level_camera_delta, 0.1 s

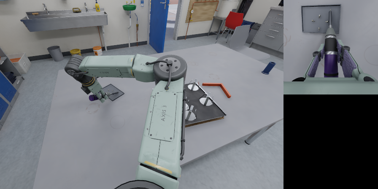R -228 478 513, 11 94 31, 75 13 -65, 32. Base. Camera 540, 0 67 74, 100 0 0

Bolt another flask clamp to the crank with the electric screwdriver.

R504500506499500500488 B500500500
